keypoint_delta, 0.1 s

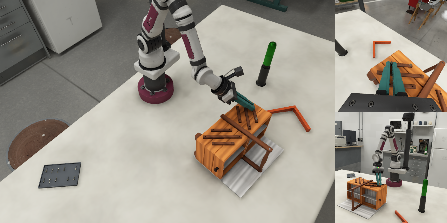R 264 752 620, 76 64 -6, -4 -5 -100, 6. Camera 921, -5 78 63, 100 6 0

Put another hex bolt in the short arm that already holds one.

R501500499500502496500502505
